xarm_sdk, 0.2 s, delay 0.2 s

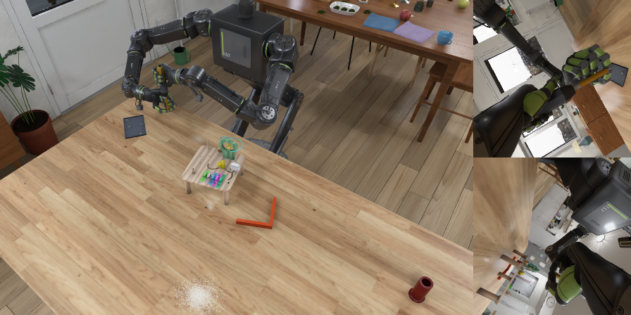R 453 -91 919, 42 90 -11, -91 42 1, 0, tips 18 39 106, 19 52 108, 6 44 69, -10 41 62, -22 40 56. L 488 -133 1056, 70 -65 -29, 69 71 8, 0, tips 65 -96 79, 21 -31 74, 5 -28 61, -11 -28 56, -27 -35 65. Base. Camera 1253 895 1890, -55 -43 -71, -60 80 -2
right.set_servo_cartesian([452.8, -91.1, 918.6, 175.8, 83.4, -118.9])
right.set_gripper_position(0)
right.move_thumb(17.7, 39.4, 105.9)
right.move_index(19.0, 52.4, 108.1)
right.move_middle(6.0, 43.8, 68.7)
right.move_ring(-9.5, 41.0, 61.8)
right.move_little(-21.7, 40.2, 56.0)
left.set_servo_cartesian([488.3, -132.8, 1055.7, 164.5, 72.5, 121.0])
left.set_gripper_position(0)
left.move_thumb(65.1, -95.8, 78.9)
left.move_index(21.1, -31.2, 73.8)
left.move_middle(5.3, -28.3, 61.4)
left.move_ring(-10.7, -27.7, 55.8)
left.move_little(-27.3, -34.9, 65.0)
base.move(0.0, 0.0, 0.0)

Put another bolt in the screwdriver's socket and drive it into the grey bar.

right.set_servo_cartesian([453.6, -89.6, 918.1, 177.4, 83.8, -114.0])
right.move_thumb(17.8, 40.2, 105.1)
right.move_index(19.1, 50.4, 107.1)
right.move_middle(5.9, 43.9, 69.0)
right.move_ring(-9.6, 41.0, 61.9)
right.move_little(-21.5, 40.2, 56.0)
left.set_servo_cartesian([489.1, -132.1, 1055.5, 165.2, 72.1, 121.8])
left.move_thumb(63.5, -96.0, 79.5)
left.move_index(21.3, -31.4, 69.8)
left.move_middle(5.2, -29.6, 59.6)
left.move_ring(-10.9, -28.8, 52.9)
left.move_little(-27.3, -35.5, 63.0)
base.move(-0.1, 0.0, 0.0)
